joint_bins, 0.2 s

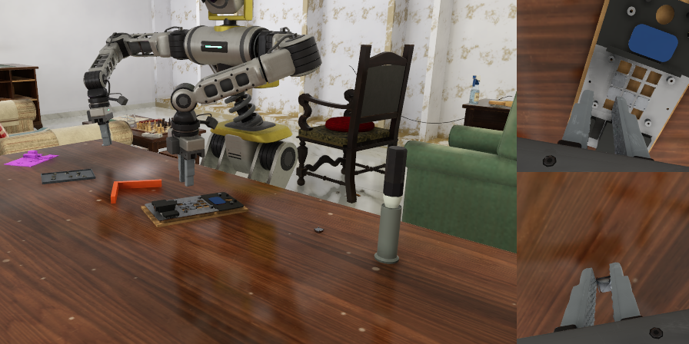R joints 83 82 -107 121 -96 68 -96, 310 -322 823, -6 13 -99, 70 71 5, 16. L joints 91 50 -111 99 -87 69 -148, 433 230 833, -6 -8 -99, 26 96 -9, 21. Torso joints 392. Base. Camera 1199 1130 1194, -73 -63 -28, -66 75 2

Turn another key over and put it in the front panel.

126 116 139 115 177 122 127 23 122 130 140 118 162 129 138 49 128 128 128 128
